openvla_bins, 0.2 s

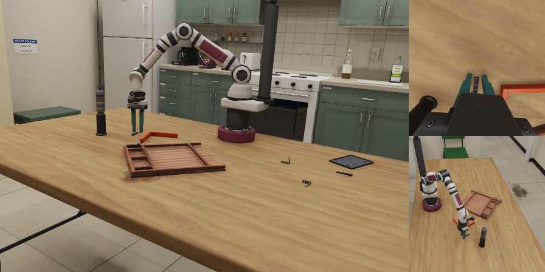R -306 -29 1540, -5 96 27, 97 11 -22, 24. Camera 406, 5 -96 -26

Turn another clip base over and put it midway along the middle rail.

126 130 121 128 130 128 92
